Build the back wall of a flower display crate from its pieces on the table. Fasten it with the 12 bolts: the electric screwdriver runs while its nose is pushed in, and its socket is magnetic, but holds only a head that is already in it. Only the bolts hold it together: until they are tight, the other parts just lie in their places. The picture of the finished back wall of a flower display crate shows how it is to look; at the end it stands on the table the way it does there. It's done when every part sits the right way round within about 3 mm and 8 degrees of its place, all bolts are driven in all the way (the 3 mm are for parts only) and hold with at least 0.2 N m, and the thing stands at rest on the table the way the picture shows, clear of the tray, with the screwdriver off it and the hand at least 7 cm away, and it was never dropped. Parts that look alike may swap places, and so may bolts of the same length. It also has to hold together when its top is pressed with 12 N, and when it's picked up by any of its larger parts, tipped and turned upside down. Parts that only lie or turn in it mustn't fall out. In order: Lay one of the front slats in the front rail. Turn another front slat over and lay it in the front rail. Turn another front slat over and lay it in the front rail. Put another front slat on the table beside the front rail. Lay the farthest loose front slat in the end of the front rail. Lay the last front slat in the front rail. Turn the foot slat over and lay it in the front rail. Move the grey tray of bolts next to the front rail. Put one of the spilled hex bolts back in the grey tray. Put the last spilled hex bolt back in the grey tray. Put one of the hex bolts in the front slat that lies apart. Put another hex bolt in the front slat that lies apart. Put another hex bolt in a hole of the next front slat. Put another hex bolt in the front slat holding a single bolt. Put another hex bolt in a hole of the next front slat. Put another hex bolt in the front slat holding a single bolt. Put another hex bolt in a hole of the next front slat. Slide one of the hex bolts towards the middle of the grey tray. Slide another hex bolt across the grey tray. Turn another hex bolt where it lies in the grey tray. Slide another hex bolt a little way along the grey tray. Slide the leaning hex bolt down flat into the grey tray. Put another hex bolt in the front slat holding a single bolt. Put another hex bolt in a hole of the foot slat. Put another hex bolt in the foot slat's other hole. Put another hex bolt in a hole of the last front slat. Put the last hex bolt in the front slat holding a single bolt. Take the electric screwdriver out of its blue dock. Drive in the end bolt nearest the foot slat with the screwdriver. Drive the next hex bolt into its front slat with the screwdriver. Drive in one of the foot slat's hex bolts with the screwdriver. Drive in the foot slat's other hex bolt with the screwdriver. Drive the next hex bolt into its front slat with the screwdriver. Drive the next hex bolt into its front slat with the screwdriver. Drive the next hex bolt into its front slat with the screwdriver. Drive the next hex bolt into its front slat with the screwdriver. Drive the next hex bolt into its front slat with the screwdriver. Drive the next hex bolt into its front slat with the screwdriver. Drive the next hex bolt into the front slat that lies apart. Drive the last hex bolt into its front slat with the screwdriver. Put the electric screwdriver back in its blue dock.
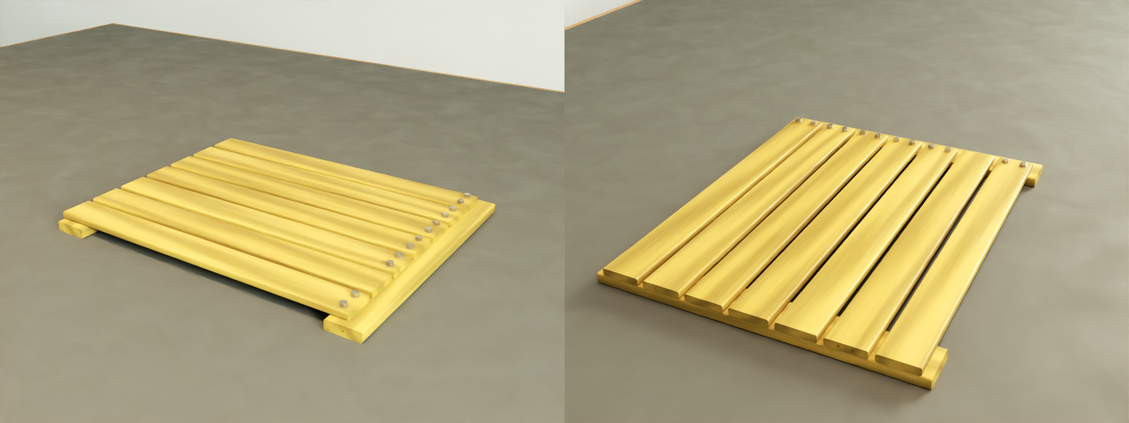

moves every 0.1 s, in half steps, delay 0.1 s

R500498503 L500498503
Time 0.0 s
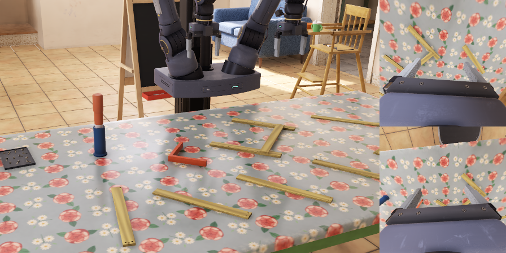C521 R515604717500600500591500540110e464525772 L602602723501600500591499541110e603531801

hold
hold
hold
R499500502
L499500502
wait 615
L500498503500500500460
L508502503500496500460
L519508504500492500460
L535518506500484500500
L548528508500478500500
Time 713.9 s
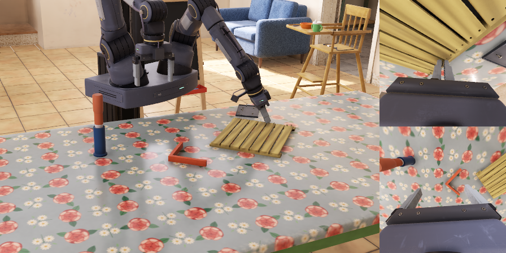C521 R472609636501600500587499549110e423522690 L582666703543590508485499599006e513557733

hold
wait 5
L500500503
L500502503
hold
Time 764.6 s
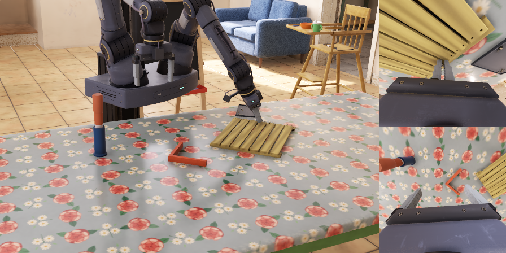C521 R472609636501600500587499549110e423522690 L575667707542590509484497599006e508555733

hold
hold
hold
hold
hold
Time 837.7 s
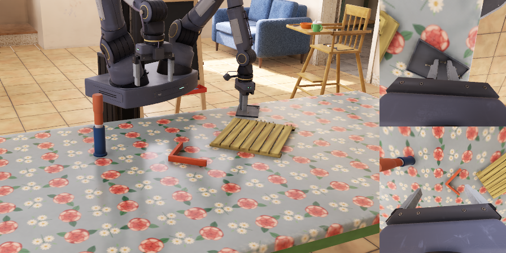C521 R473609636501600500587500549110e423522690 L562670751500600501472499596021e541537767

L500506503
L500506503
L499498502
hold
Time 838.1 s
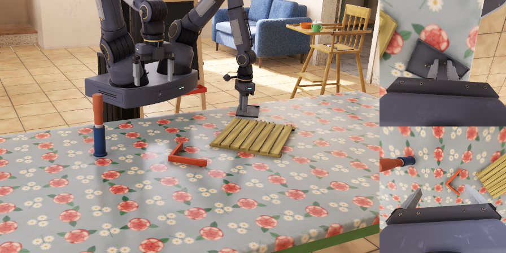C521 R472609636501600500587500549110e423522690 L562671752500600501472499596021e542538766

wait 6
L500500503500500500492
hold
hold
hold
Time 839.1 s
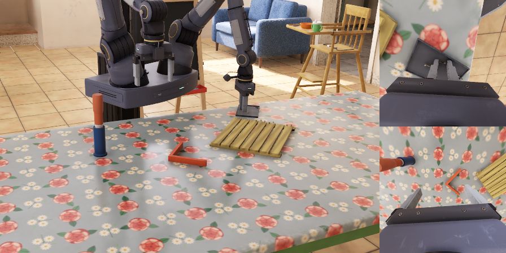C521 R473609636501600500587500549110e423522690 L562671752500600501472499596021e542538766

hold
hold
L500498500498500499496
L500494500
L500492500500506500500
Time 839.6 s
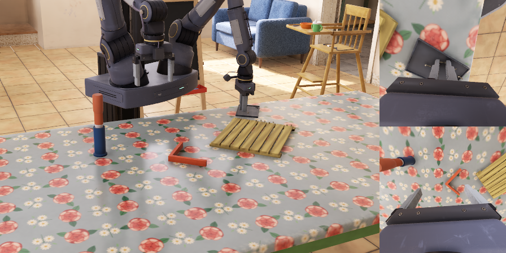C521 R473609636501600500587500549110e423522690 L562671752500600501472499596016e542538767

L500490500500516500500
L501490498499530502500
L501494498499544502500
L502498497500552500500
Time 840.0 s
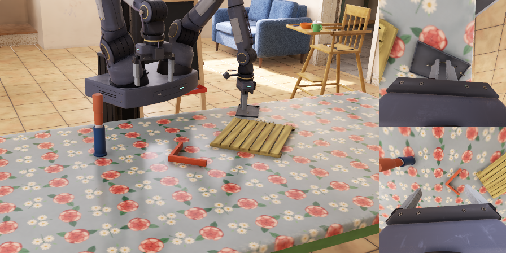C521 R473609636501600500587500549110e423522690 L563669751500600500487500599016e542537768

L502500497500550500500
L502504497500542500500
L500508500498526499500
L499508502498512499500
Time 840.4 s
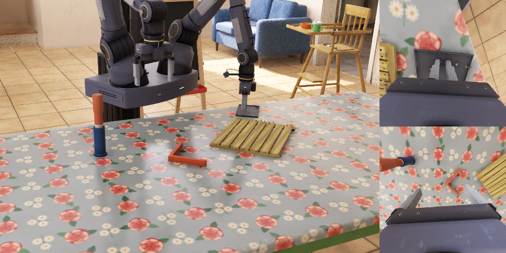C521 R473609636501600500587500549110e423522690 L563670750500600501521499598016e544537771

L499506502
hold
L500500500500500500500
L500500503
hold
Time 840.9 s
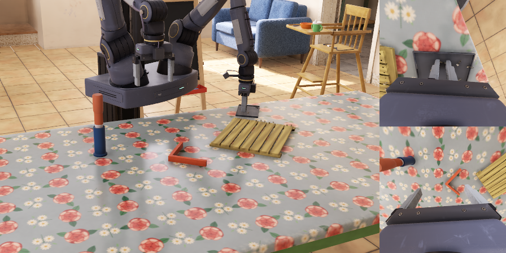C521 R473609636501600500587500549110e423522690 L563671750500600500523500597016e545538770

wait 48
L499500502500500500515
L499500502500500500507
hold
hold
hold
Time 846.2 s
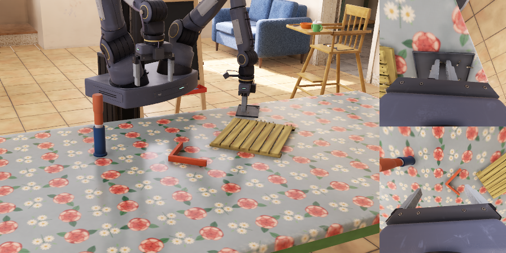C521 R473609636501600500587500549110e423522690 L563671750500600500523500597022e545539770

hold
L499496502
L499488502
L505480504500502500507
L519470514
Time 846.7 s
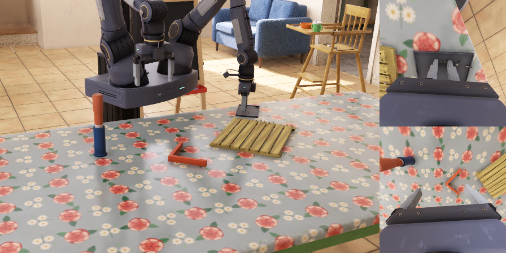C521 R473609636501600500587500549110e423522690 L563670750500600500523500597023e545538771

L535468526500504500500
L550482539500506500500
L555498543500508500500
L548508535500506500500
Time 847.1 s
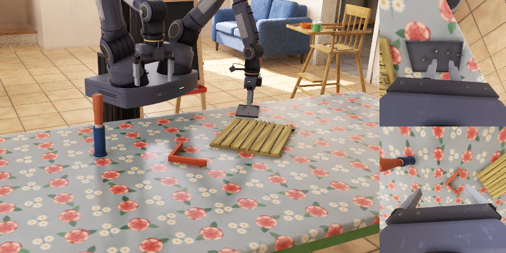C521 R472609636501600500587499549110e423522690 L572665756500600500527500596030e546535778

L531510522500504500500
L515506511
hold
L499498502
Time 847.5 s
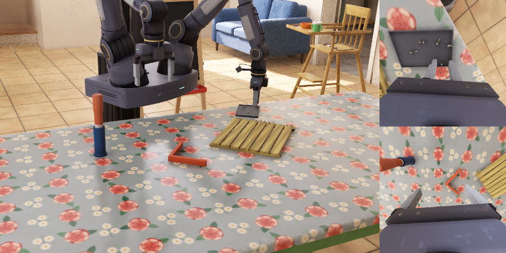C521 R473609636501600500587500549110e423522690 L577667760500600500529500596030e551538782

hold
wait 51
L499500502500500500488
L500504500500502500500
L500510500
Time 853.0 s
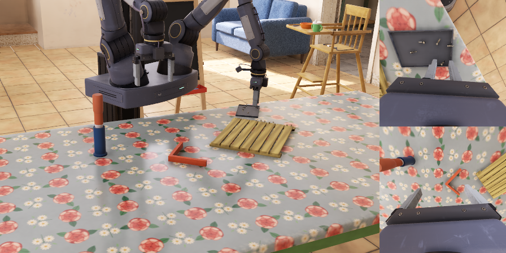C521 R473609636501600500587500549110e423522690 L577667760500600501529500596029e551538782

L499512502500502500500
L498510503
L498508503
L498510503
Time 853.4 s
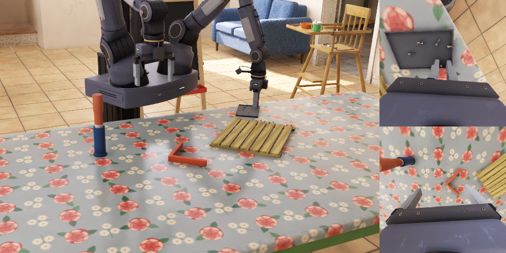C521 R473609636501600500587500549110e423522690 L577669760500600501531500595018e552539781

L499510502
L499508502
L500506500
L500508500
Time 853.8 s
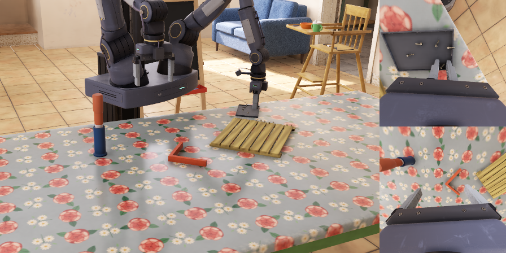C521 R473609636501600500587500549110e423522690 L577671761500600500531500595018e553540781

L499498502
hold
hold
hold
